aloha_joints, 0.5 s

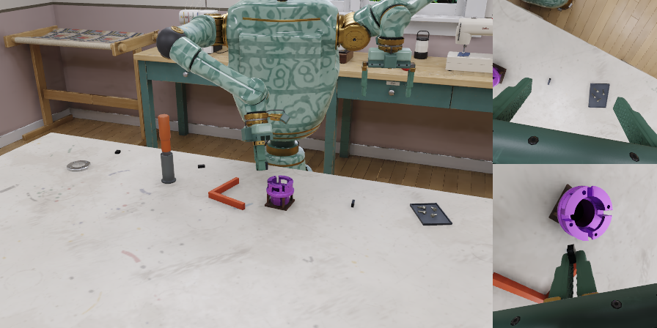R joints 103 14 -118 100 -131 65 -41, 507 -12 107, 34 13 -93, 80 48 36, 6. L joints -11 126 21 122 143 -84 64, 392 329 306, 0 0 -100, 0 100 0, 110. Torso joints 304. Base. Camera 1846 183 705, -90 -16 -40, -17 99 -1
[-0.187, 2.201, 0.366, 2.129, 2.496, -1.472, 1.123, 1.00, 1.797, 0.242, -2.059, 1.739, -2.294, 1.131, -0.715, 0.06, 0.304, 0.000, 0.000, 0.000]

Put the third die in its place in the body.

[-0.186, 2.201, 0.366, 2.129, 2.495, -1.472, 1.123, 1.00, 1.725, 0.217, -2.022, 1.625, -2.396, 1.106, -0.552, 0.00, 0.304, 0.000, 0.000, 0.000]
